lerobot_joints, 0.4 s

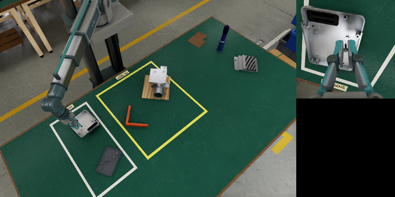R joints 48 85 137 136 13 -87 113, 573 -505 84, 16 17 -97, 32 -94 -12, 8. Torso joints 635. Base. Camera 1283 -489 1185, -45 31 -84, 62 78 -5
{"j1.pos": 48.1, "j2.pos": 85.3, "j3.pos": 137.1, "j4.pos": 136.3, "j5.pos": 13.4, "j6.pos": -86.9, "j7.pos": 113.0, "grip.pos": 8, "t1.pos": 635.0, "forward.pos": 0.0, "left.pos": 0.0, "turn_left.pos": 0.0}

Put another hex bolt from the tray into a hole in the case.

{"j1.pos": 47.5, "j2.pos": 84.5, "j3.pos": 117.8, "j4.pos": 116.9, "j5.pos": -1.1, "j6.pos": -85.0, "j7.pos": 127.2, "grip.pos": 0, "t1.pos": 635.0, "forward.pos": 0.0, "left.pos": 0.2, "turn_left.pos": 0.0}
